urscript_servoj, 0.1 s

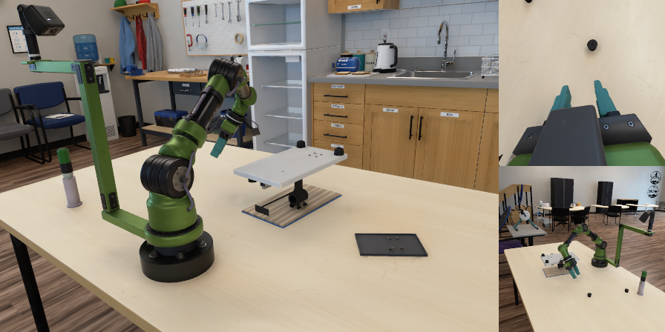R joints -6 48 27 70 -14 86 -126, 423 281 878, -33 41 -85, 83 56 -6, 47. Camera -481 -666 1258, 71 63 -32, 65 -76 -6
servoj([-0.1070, 0.8378, 0.4652, 1.2299, -0.2439, 1.5070, -2.2060])
rq_move(129)

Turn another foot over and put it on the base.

servoj([-0.1808, 0.9245, 0.5001, 1.1605, -0.2388, 1.4947, -2.2146])
rq_move(139)
